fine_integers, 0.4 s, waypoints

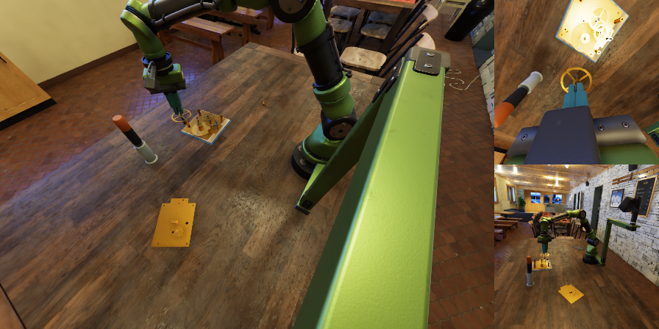R 447 192 190, -1 0 -100, -66 -75 1, 3. Camera 19 441 534, 30 -46 -83, -84 -55 0
44653,19172,19008,29341,-11149,-134,323

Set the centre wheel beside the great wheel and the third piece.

47349,15212,18085,26100,-17374,-106,0
